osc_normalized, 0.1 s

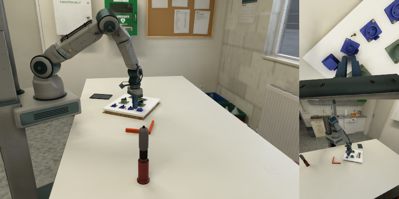R 513 -130 47, 0 0 -100, 9 100 0, 10. Base. Camera -253 -1186 569, 60 72 -34, 77 -64 2

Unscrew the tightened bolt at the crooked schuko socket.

[0.002, -0.004, -0.005, 0.000, -0.001, -0.285, 0.82, 0.000, 0.000, 0.000]
